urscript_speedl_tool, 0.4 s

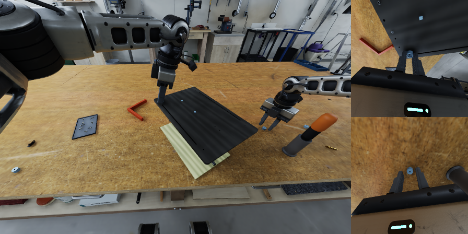R 435 405 390, -1 100 0, 54 0 -84, 32. L -55 241 373, -25 97 -1, 7 0 -100, 16. Base. Head -2 42. Camera 432, 0 67 74, 100 0 0

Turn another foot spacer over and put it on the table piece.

speedl(in_tool([0.002, 0.000, 0.021, 0.00, 0.00, 0.00]), a=5) # right
rq_move(180) # right
speedl(in_tool([0.000, 0.000, 0.000, 0.00, 0.00, 0.00]), a=5) # left
rq_move(255) # left
set_base([0.000, 0.000, 0.000])
set_head([0.00, 0.00])
